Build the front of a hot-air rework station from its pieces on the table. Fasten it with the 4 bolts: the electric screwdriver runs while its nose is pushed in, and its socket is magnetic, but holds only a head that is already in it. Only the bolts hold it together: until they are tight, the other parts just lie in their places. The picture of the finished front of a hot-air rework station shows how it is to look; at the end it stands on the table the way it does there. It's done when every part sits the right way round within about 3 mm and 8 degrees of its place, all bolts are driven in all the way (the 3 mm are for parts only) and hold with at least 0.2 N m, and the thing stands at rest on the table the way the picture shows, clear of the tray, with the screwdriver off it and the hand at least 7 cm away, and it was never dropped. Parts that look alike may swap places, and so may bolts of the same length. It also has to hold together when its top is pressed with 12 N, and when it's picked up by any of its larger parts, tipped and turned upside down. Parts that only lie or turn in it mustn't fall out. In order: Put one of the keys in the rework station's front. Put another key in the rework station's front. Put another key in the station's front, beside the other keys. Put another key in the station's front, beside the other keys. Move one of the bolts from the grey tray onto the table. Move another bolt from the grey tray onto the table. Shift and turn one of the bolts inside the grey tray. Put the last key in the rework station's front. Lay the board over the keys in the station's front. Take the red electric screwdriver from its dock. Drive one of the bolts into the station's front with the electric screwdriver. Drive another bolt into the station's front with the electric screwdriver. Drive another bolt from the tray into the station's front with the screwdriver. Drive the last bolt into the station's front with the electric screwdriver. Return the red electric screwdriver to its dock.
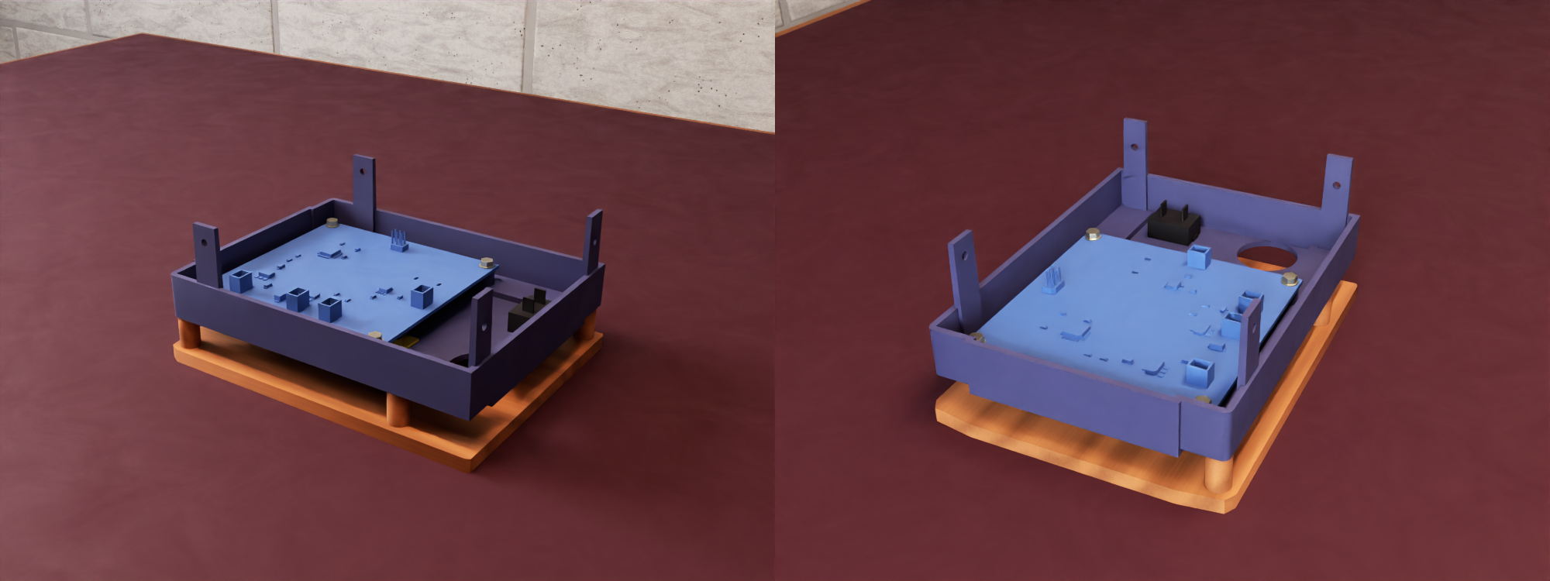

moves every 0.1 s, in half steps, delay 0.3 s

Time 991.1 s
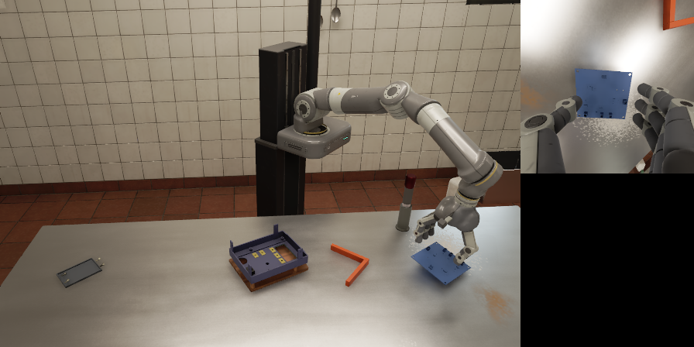C528 R632701503490598514444482581102t500437676i530562678m500562678r470563678e611615586

hold
hold
hold
hold
hold
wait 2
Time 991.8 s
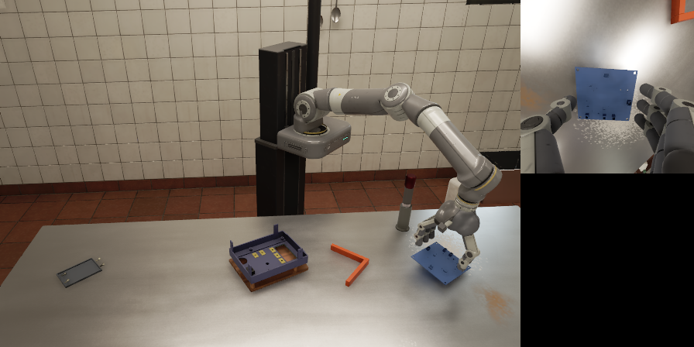C528 R632703504491599514443483581106t500434676i530563678m500563678r470564678e612616587

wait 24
R500504500
R499514503500502500500
R500522504499502498500
R500524504
R502522504497502499500
R499518503
R499510503
R501508502
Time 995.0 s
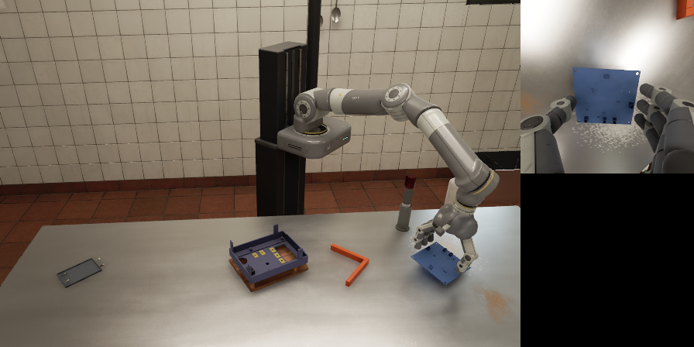C528 R632708505492599513444484581106t500434676i530563678m500563678r470564678e613617588

R501510502
R499510503
R498506501
hold
Ri500501500m500501500
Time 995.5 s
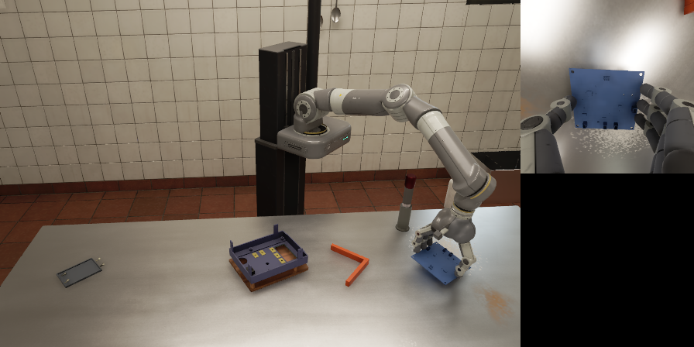C528 R632712505492599513445485582106t500434676i530564678m500563678r470564678e614617588

R498504501
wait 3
Rt500506500i500495500m500495500r500495500
Rt500513500i500488500m500488500r500488500
Ri500488500m500488500r500488500
Ri500488500m500488500r500487500
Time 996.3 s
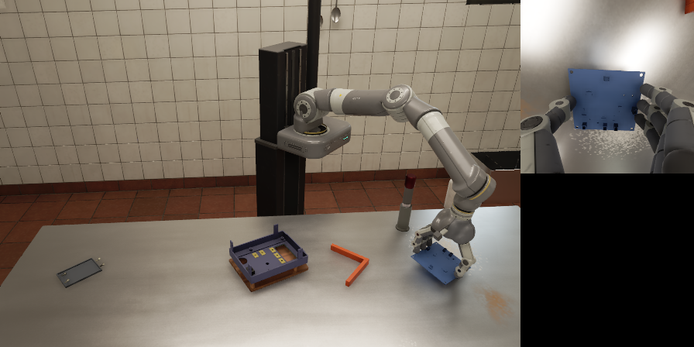C528 R632712505492599513445485582106t500434676i530563678m500563678r470564678e614617588

Rt500497500i500499500m500499500r500499500
Rt500506500i500495500m500495500r500496500
Rt500514500i500492500m500492500r500492500
Rt500519499i500489500m500489500r500489500
hold
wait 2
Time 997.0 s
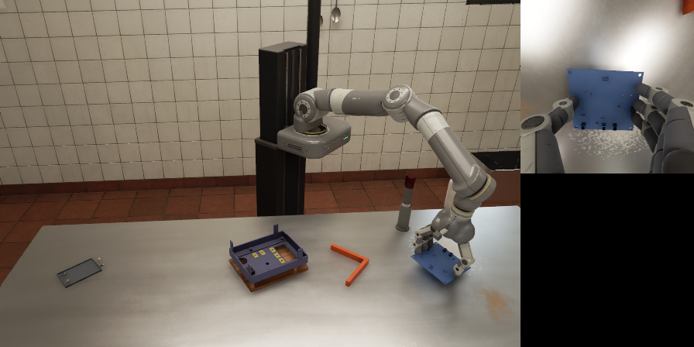C528 R632712505491599513445484582095t500439676i530557678m500557678r470557678e614618588

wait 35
R502502499
R499496498
R499488498
R500476500
R499460503499498498500
R492452502499496498500
R463454501499488498500
R431464503499478498500
R412472505500472496500
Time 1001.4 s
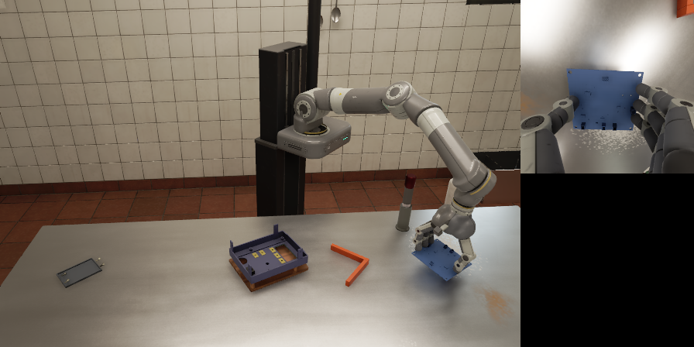C528 R632705506492599513444485581095t500439676i530557678m500557678r470557678e613612590

R405476509500470496500
R402476508499468498500
R403474505499466498500
R401474504499468498500
R398476503499468498500
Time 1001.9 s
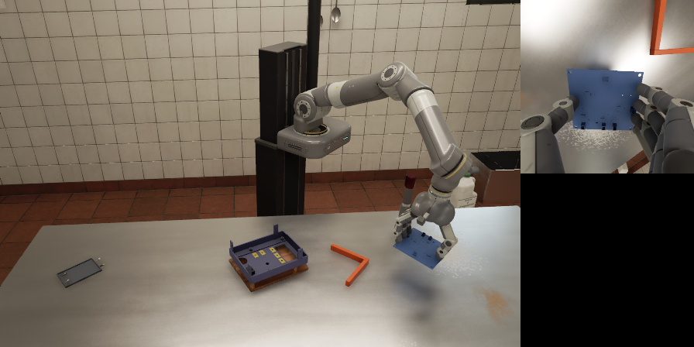C528 R610697507493599510425488566095t500439676i530557678m500557678r470557678e607595593

R401476506498468496500
R401476506498468496500
R399476505499468498500
R398478503501468497500
R401478504500468496500
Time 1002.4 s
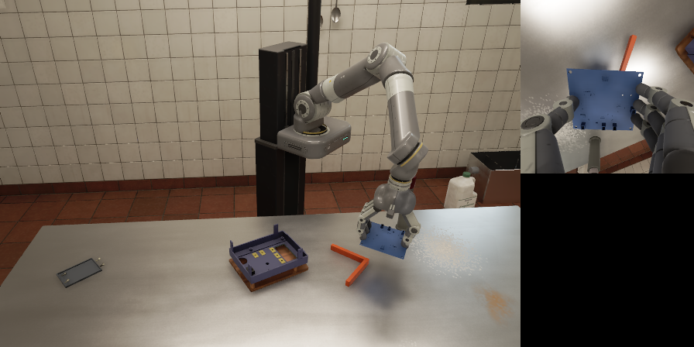C528 R583690508494600506408492538095t500439676i530557678m500557678r470557678e594581594

R403478505498470496500
R404476507499470498500
R404476507501468497500
R402478503498468496500
R402482501498468496500
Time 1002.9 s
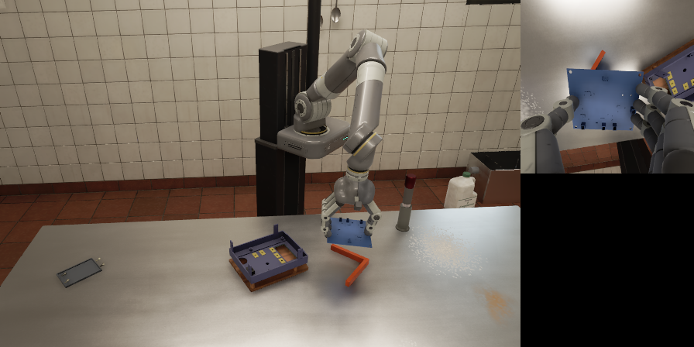C528 R555684510495600503400495508095t500439676i530557678m500557678r470557678e578572594

R399496505498468496500
R397510506498468496500
R401522506500470496500
R409528504500472496500
R427532503499476498500
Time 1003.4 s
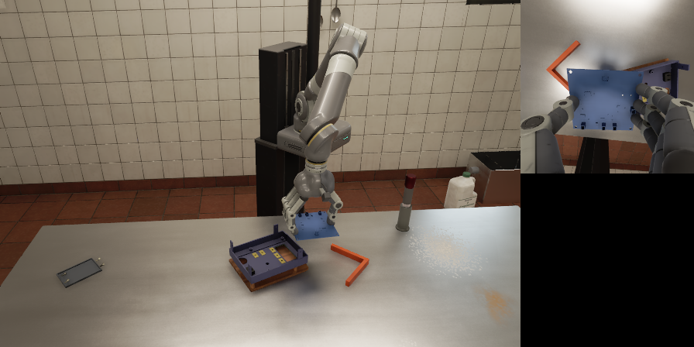C528 R527681511498600501403498476095t500439676i530557678m500557678r470557678e561569592

R446532503497482499500
R472530502497490499500
R491526500
R500516500
hold
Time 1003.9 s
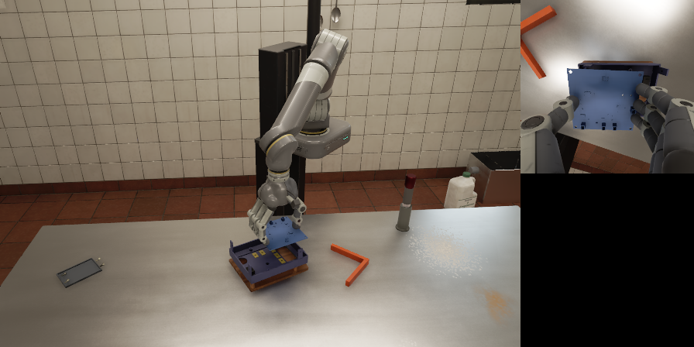C528 R506689512501600500411501454095t500439676i530557678m500557678r470557678e549573586

hold
hold
hold
hold
hold
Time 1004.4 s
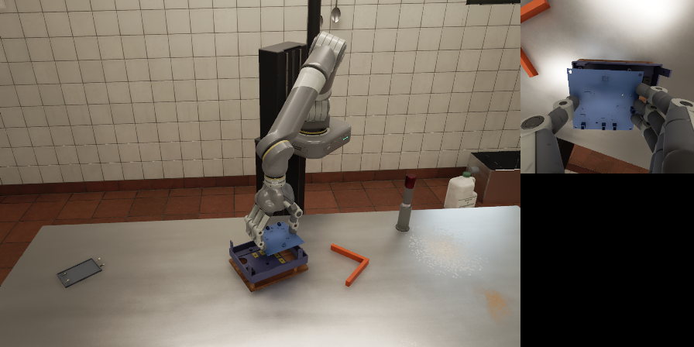C528 R506692512500600500411500454095t500439676i530557678m500557678r470557678e549574586

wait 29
R501504502
R503514505501498502500
R503524507502498504500
R503530505
R499532503
R498530501
R500522500
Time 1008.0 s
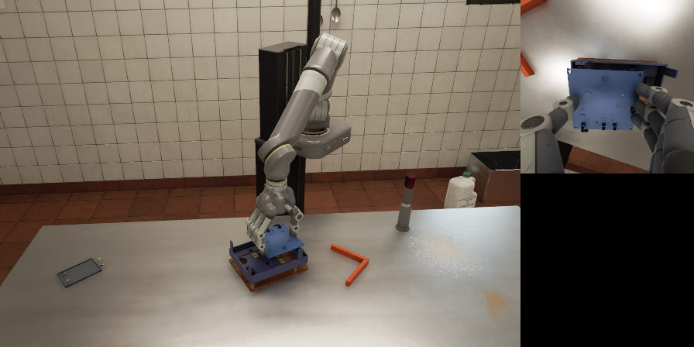C528 R507697513499600501412499453095t500439676i530557678m500557678r470557678e550575584

R501510502
hold
hold
hold
hold
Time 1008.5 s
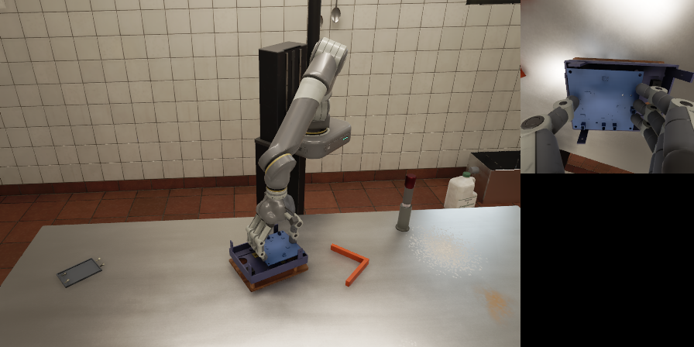C528 R506702513499600501412499453095t500439676i530557678m500557678r470557678e550577582

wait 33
R500500500
R500502500
R499504498
R499504498
R498504501
R499502503
hold
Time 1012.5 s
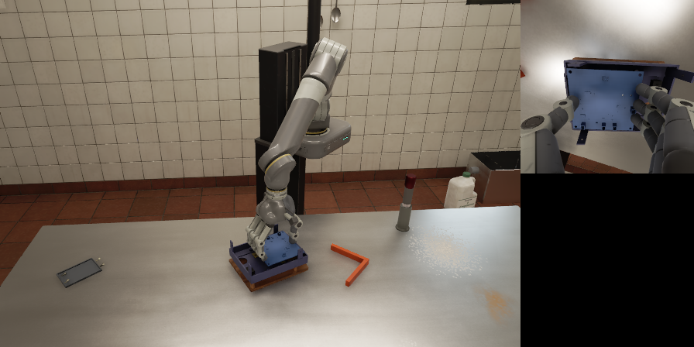C528 R506703513499600501412499453095t500439676i530557678m500557678r470557678e550578582

hold
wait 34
R500500500
R500502500
R502504499
R502504499
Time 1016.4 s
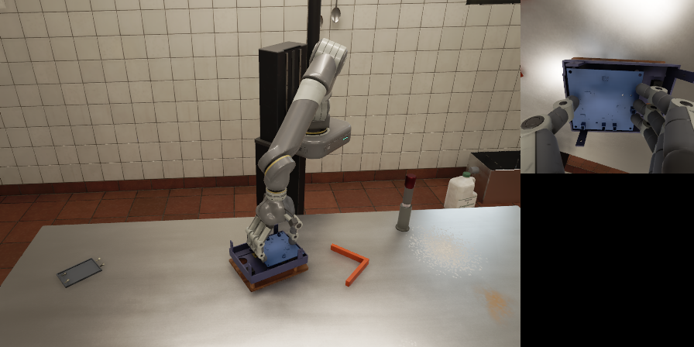C528 R506704513499600501412499453095t500439676i530557678m500557678r470557678e550578582

R500504500
R500502500
hold
hold
hold
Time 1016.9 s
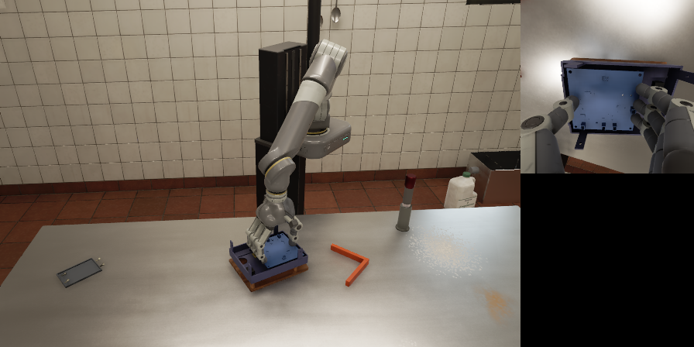C528 R506705513499600501412499453095t500439676i530557678m500557678r470557678e550579581

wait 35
R500500500
R500504500
R498506501
R498506501
R501506502
hold
R501502502
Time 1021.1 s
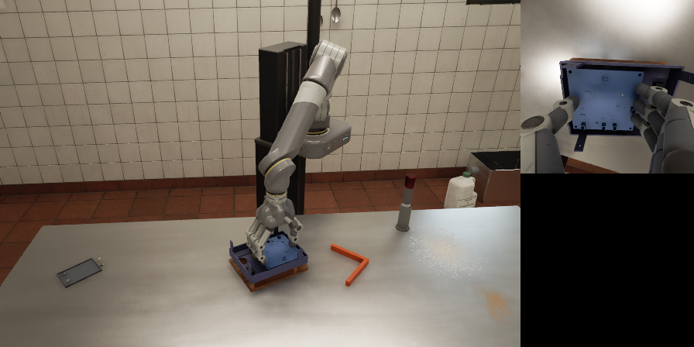C528 R506706513499600501412499453095t500439676i530557678m500557678r470557678e549579581

R500504500
hold
hold
hold
hold
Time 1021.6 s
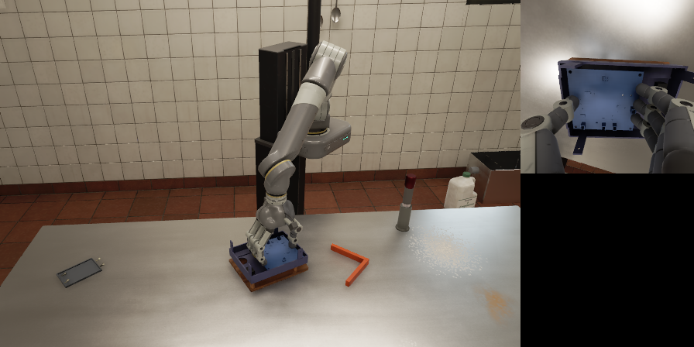C528 R506708513499600501412499453095t500439676i530557678m500557678r470557678e549580580

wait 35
R500500500
Rt500516500i500492500m500492500r500492500
Rt500507500i500498500m500498500r500498500
Rt500501500i500503500m500503500r500503500
Rt500499500i500504500
Rm500504500r500503500
Ri500502500m500502500
hold
hold
hold
hold
hold
R500498500
R500494500
R500492500
hold
